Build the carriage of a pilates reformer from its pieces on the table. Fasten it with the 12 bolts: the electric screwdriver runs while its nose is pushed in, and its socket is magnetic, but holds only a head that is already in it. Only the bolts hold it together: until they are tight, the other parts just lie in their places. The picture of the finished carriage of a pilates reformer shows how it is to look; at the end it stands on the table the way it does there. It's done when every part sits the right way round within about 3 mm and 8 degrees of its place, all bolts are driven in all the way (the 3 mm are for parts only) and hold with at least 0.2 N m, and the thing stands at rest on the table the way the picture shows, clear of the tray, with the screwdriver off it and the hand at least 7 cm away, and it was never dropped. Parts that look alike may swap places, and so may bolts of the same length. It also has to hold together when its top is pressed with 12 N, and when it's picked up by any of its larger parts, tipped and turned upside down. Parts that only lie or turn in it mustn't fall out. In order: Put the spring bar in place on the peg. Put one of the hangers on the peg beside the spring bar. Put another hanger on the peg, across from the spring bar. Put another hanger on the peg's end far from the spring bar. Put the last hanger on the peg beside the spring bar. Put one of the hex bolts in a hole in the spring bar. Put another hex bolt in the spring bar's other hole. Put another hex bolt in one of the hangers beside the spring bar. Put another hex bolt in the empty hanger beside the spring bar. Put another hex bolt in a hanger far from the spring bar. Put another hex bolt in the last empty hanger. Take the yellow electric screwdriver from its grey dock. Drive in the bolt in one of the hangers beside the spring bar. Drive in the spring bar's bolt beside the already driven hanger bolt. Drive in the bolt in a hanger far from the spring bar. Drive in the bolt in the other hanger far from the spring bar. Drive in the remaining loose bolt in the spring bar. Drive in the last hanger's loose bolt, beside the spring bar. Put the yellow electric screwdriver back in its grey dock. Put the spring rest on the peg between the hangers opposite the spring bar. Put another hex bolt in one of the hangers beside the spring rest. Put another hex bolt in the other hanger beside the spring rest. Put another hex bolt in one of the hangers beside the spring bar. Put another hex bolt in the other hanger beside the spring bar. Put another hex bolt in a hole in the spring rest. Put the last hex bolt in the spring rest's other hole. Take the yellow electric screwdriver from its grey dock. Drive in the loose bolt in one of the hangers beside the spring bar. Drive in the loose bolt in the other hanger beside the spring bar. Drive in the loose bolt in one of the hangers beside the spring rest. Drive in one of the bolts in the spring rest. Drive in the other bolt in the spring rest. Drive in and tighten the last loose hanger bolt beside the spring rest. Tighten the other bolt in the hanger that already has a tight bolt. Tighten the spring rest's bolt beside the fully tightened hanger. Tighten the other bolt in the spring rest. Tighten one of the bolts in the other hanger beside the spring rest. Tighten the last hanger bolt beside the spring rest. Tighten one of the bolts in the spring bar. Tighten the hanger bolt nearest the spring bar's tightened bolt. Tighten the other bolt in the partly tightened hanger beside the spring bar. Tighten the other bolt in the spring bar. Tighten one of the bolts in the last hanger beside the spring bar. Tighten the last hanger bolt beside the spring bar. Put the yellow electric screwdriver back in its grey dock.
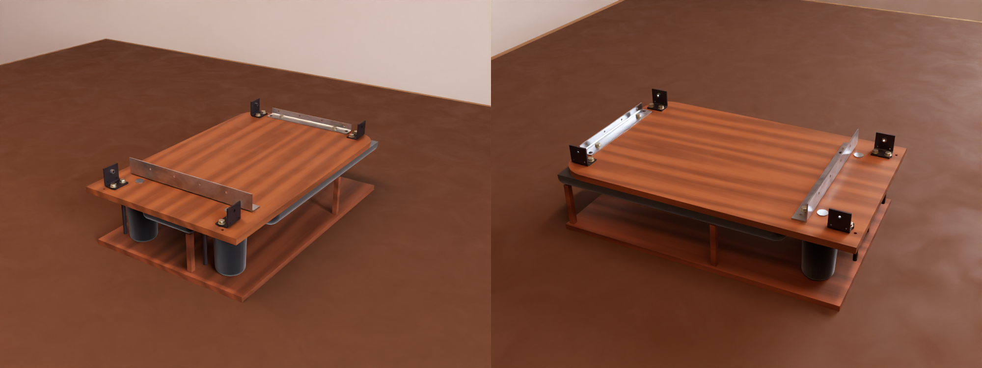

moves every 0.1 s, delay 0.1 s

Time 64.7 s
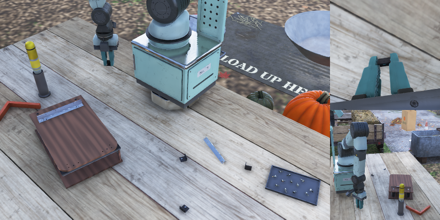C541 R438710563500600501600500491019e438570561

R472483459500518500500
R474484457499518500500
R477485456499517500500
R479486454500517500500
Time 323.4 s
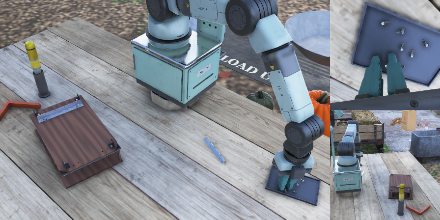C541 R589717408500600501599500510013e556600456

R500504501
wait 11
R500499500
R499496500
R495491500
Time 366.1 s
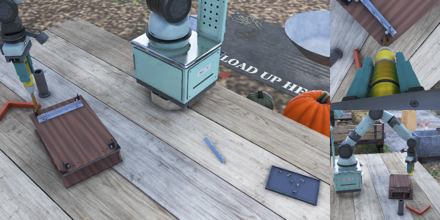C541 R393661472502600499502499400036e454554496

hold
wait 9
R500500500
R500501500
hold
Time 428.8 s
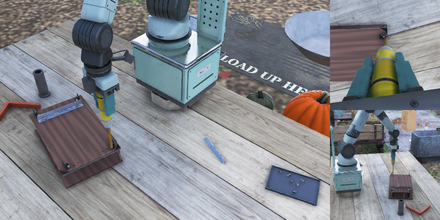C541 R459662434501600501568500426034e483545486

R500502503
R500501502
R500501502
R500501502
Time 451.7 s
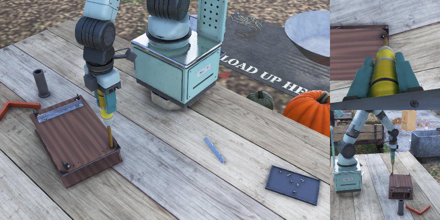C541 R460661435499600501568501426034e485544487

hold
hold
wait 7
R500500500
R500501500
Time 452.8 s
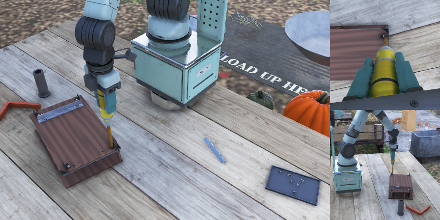C541 R460661435500600501568501426034e485544487

hold
hold
hold
hold
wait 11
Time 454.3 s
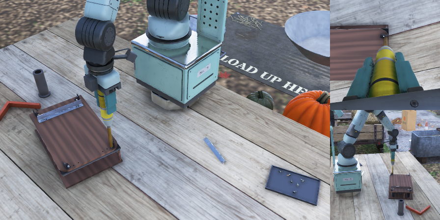C541 R460662435499600501568501426034e485544487

hold
hold
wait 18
R500501500
R500502500
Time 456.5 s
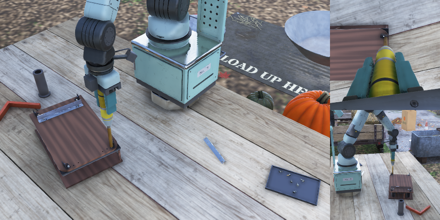C541 R460662435499600501568501426034e485544487

R500503500
R500504500
R500505500
hold
hold
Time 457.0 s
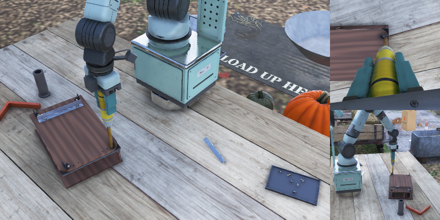C541 R460662435499600501568501426034e484545486

R501503500
hold
R500504501
hold
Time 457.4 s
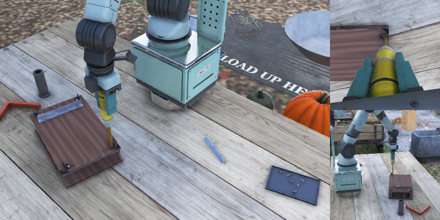C541 R460662435499600501568502426034e485545486

hold
R500503500
R500503499
hold
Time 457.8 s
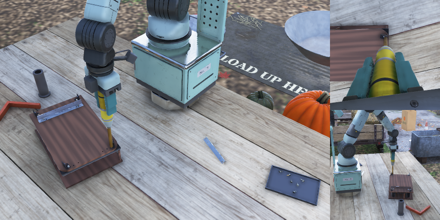C541 R460663435499600501568501426034e484545486

R500503500
R500502501
R500501501
R500500500
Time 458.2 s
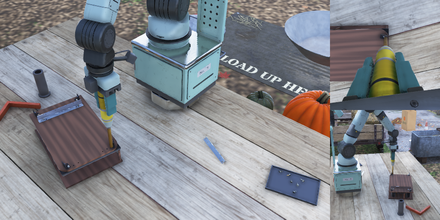C541 R459663435500600501568501426034e484545486

R500499500
hold
hold
hold
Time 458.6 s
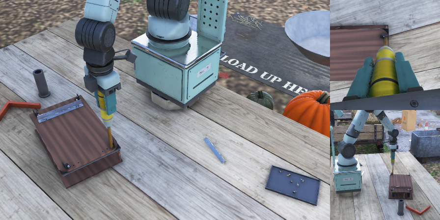C541 R459662435500600501568501426034e484545486

hold
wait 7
R500499500
R500497500
R500494500
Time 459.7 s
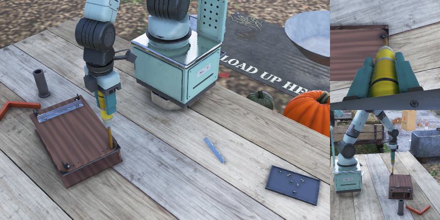C541 R459662435499600501568501426034e484545486

R500490500
R497487502500500499500
R494485506
R488486515500500499500
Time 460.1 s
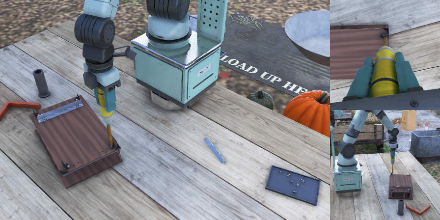C541 R459659435500600501568501426034e485544488

R481490526
R476494534
R474496537
R473497538
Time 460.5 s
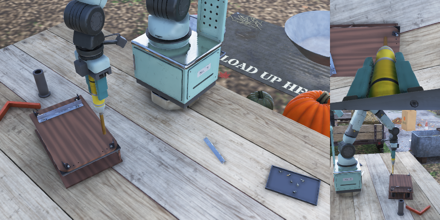C541 R452655444501600501568500426034e484541495

R472498539
R472500539
R472502539
R473504539
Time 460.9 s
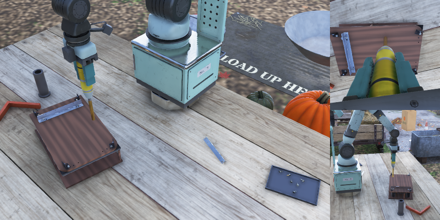C541 R441655460501600501568500426034e481539502

R474505538
R474507536
R477508532
R485507522
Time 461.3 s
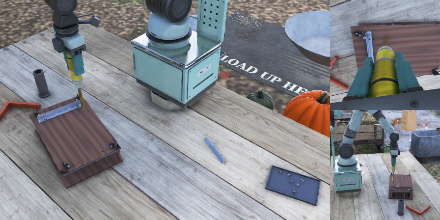C541 R430657476501600501568500426034e477539507

R492506512
R497504504
hold
hold
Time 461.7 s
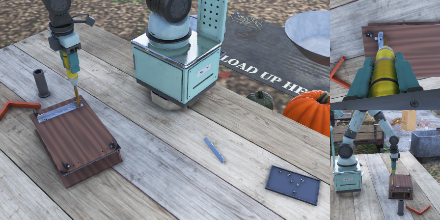C541 R426660482501600501568500426034e473540507

hold
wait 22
R499500503
R497500506500500501500
R497500508
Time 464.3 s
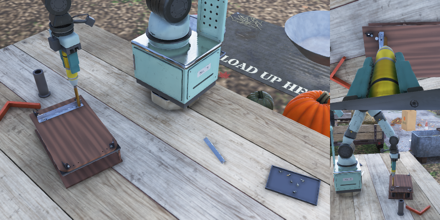C541 R426660482501600501568500426034e473540507

R497500506
hold
hold
hold
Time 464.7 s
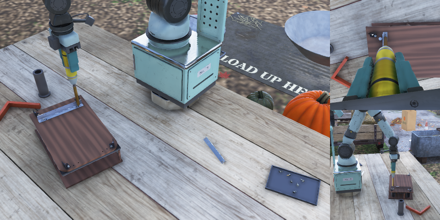C541 R425661484500600501568501426034e473540508

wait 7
R500500500
R500501500
hold
hold
R500501500
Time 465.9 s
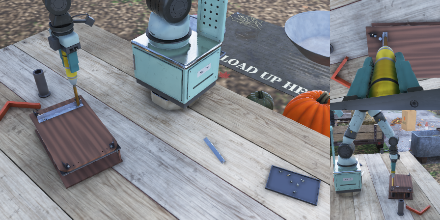C541 R425661484500600501568501426034e473540508

R500503500
R500505500
R500506500
hold
R500504500
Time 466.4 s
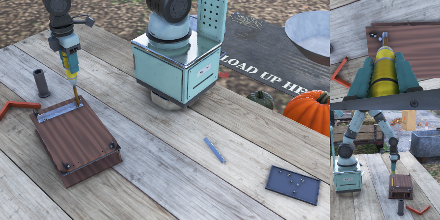C541 R424662484500600501568501426034e472541507

R501504500
hold
R501504500
R500504501
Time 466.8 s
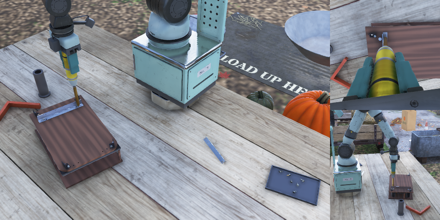C541 R425662484500600501568501426034e472541507

hold
hold
R500503500
hold
